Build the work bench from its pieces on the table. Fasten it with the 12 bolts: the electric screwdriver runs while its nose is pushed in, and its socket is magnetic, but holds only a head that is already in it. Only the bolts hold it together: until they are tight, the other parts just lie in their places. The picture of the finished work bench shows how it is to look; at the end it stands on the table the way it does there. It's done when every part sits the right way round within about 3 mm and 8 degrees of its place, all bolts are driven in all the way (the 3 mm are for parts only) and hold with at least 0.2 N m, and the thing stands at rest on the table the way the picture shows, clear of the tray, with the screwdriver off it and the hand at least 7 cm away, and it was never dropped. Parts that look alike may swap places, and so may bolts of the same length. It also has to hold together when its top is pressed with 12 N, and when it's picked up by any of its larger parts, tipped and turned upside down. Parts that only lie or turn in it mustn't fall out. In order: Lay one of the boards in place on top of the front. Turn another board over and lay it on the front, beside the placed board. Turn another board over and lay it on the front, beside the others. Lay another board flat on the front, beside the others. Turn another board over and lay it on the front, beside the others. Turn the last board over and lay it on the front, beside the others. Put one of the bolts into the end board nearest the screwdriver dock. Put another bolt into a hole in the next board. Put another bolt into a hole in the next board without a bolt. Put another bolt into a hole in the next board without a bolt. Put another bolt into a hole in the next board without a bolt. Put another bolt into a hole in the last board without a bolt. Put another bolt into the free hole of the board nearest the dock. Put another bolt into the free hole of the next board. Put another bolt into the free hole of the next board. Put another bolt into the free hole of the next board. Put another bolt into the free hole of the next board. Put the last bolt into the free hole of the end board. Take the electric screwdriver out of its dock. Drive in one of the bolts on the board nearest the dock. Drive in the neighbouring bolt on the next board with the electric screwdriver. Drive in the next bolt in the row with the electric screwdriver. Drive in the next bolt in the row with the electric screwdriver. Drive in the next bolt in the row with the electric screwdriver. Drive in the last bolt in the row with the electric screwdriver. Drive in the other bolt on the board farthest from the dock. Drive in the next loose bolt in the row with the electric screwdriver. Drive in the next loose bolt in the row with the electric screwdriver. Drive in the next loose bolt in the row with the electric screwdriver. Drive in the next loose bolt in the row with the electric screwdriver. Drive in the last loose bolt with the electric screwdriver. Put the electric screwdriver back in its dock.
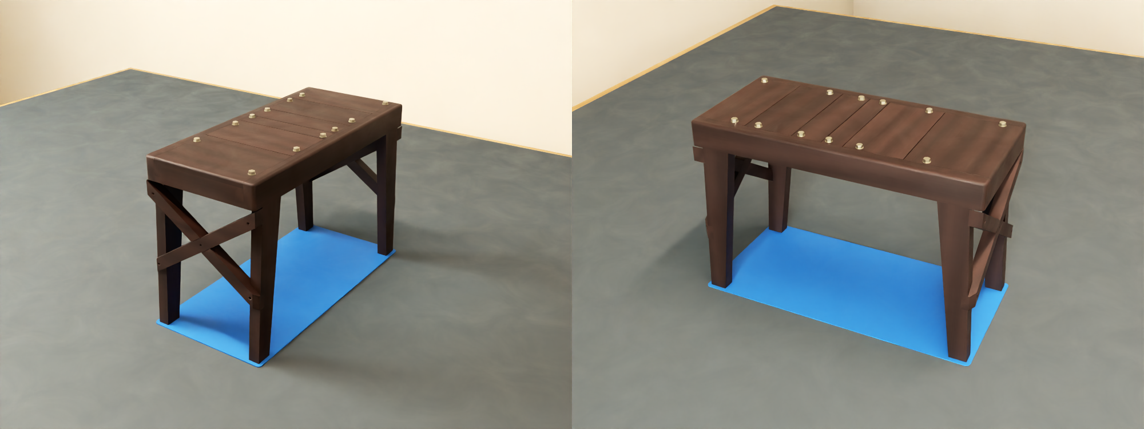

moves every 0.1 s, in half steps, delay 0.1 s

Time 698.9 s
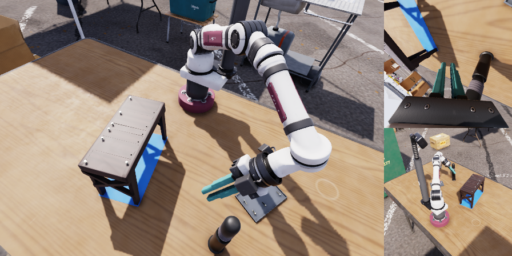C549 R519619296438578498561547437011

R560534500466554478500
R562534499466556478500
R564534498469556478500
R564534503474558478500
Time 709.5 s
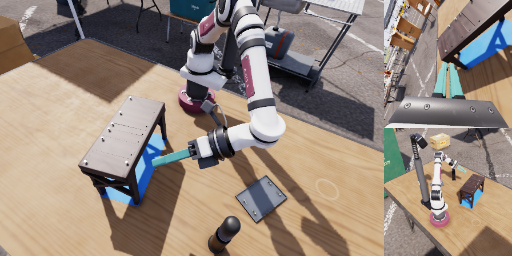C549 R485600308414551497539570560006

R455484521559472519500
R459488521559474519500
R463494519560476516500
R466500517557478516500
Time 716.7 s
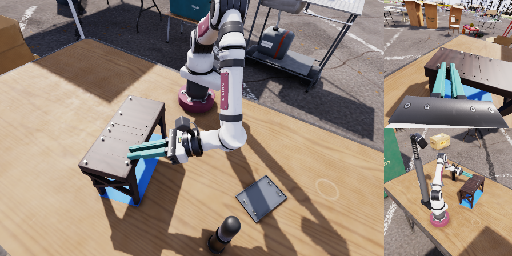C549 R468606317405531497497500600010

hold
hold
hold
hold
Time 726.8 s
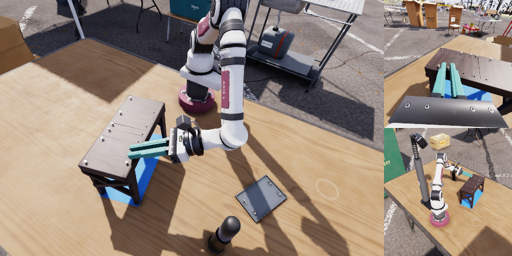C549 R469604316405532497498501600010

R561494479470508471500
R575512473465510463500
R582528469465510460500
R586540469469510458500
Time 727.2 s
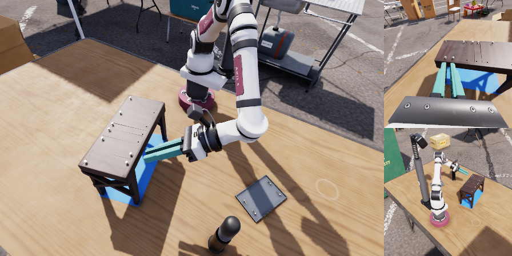C549 R484604311415552493507524597010

R594552471472512456500
R599556476475514457500
R597556484479516459500
R589554490482516460500
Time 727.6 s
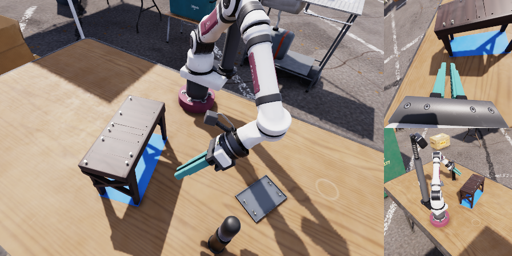C549 R502613306431571488523538590010

R587554494484516461500
R589558498488518463500
R593560502490520462500
R595560505492524461500
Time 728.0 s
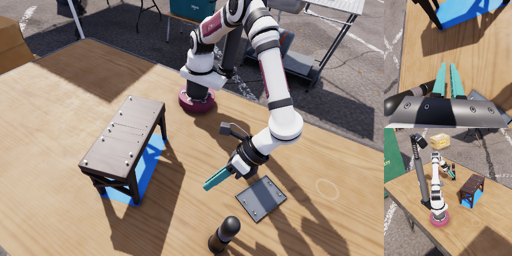C549 R522625305450586487545539580010

R592558507494526462500
R587556510495526464500
R580554512496526465500
R573552511498526469500
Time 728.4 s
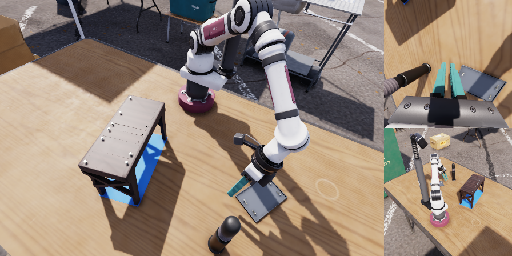C549 R541638306472595489568528567010

R552544507498522476500
R530538504500514484500
R513526502
R503516501500502496500
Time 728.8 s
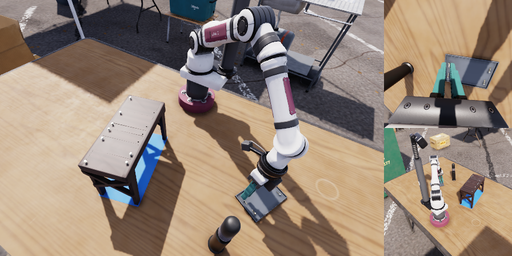C549 R553648308488599491582515555010

hold
hold
hold
hold
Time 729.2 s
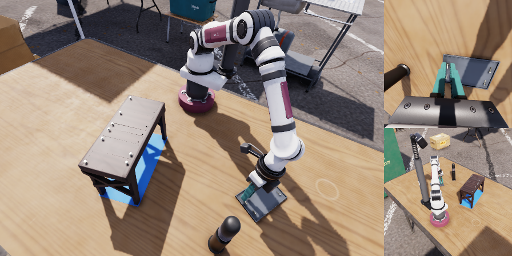C549 R553649308489599491583514555010

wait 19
R500502500
R499506498500498500500
R498510497500496500500
R498512497500496500500
R497512499500496500500
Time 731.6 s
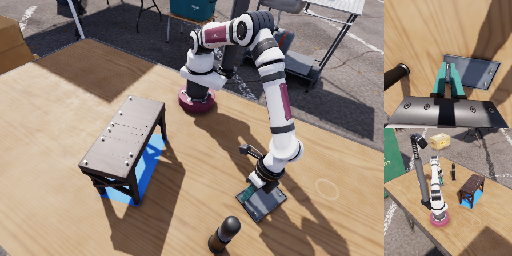C549 R553651307489599491582514556010

R498512501
R500510500
R500508500
hold
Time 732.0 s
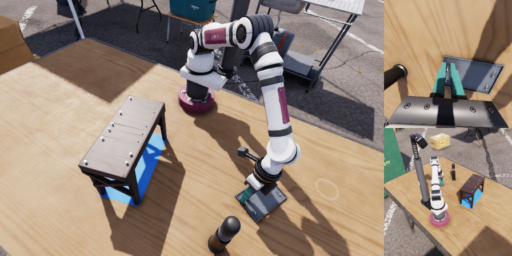C549 R553653307489599491581514557010

R500502500
R500502500500500500496
hold
hold
hold
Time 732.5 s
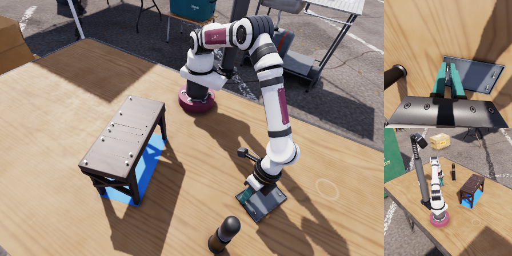C549 R553654307489599491581514557006

R500502500500500500497
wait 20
R500500500
R497494499501498502500
R488482500501494506500
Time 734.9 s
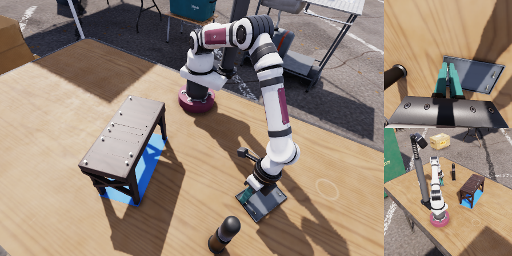C549 R553654307489599491581514557006

R468466500502488515500
R446452499504482523500
R426442496506478531500
R413436497506476535500
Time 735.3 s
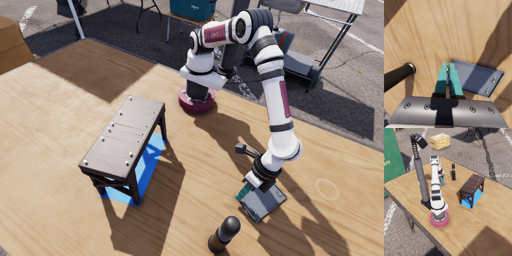C549 R546647307481598491574521564006

R406434501508476539500
R405432506509478541500
R404430509512482541500
R401430513514484540500
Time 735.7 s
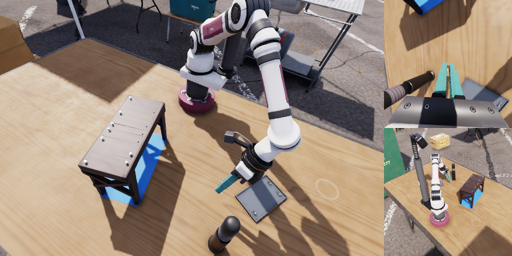C549 R527632307458590490554534577006

R403432516515484542500
R406434521516486544500
R407432526519490545500
R407430530522492547500
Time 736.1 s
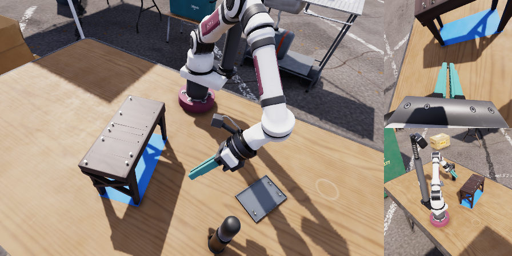C549 R506618311434575492533537587006

R410432536525492548500
R413436541530492548500
R415444544536494551500
R421458543538496550500
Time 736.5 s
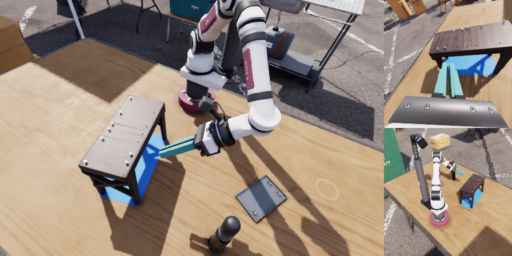C549 R486603318414550499515528595006

R437482539537498544500
R455504530531498533500
R476518518520498519500
R491522508509500508500
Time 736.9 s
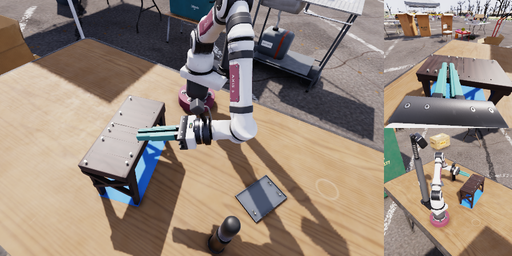C549 R472599327402519506506504600006

R497518502
R500512500
hold
R500502500
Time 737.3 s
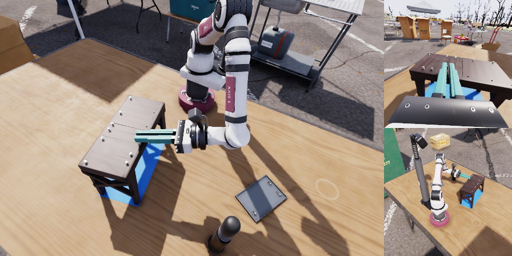C549 R471602328402517506507502600006

hold
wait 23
R503502501
R504504500
R502504499
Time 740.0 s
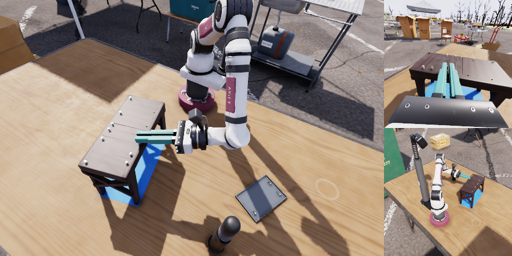C549 R471603328402517506507502600006

R499504498
R497504499
hold
R498504501
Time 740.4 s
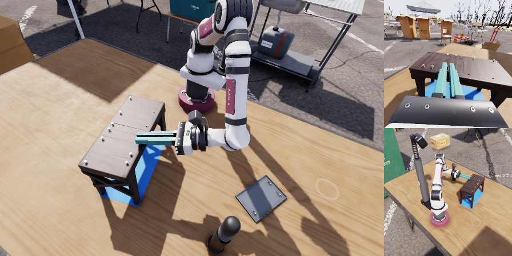C549 R471604327402517506507502600006

R500504500
R500506500
hold
hold
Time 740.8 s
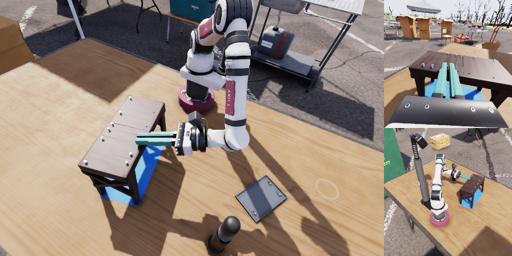C549 R471605327402517506507502600006

hold
hold
hold
hold
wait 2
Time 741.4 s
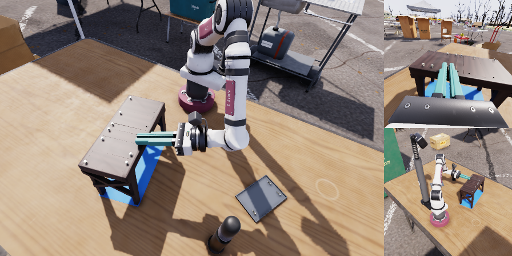C549 R471605327402517506507502600006

R499502498
R499504498
R500504500
R500504500500500500514
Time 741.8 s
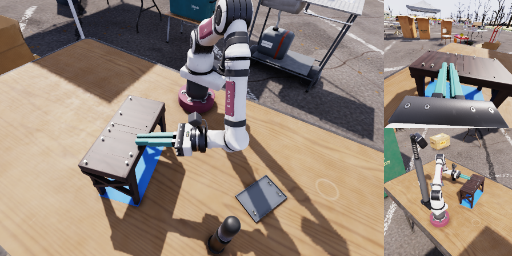C549 R471605327402517506507502600006

R500504500500500500505
hold
hold
hold
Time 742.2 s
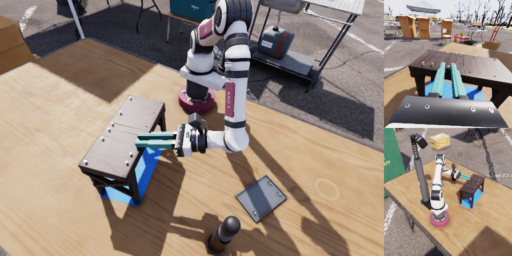C549 R471606327402517506507502600011

hold
hold
hold
hold
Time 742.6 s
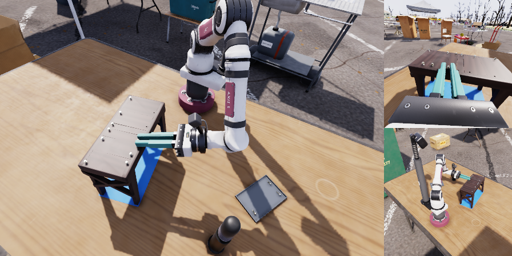C549 R471606327402517506507502600011

hold
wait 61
R504496500
R508490498497500499500
R515486494485504497500
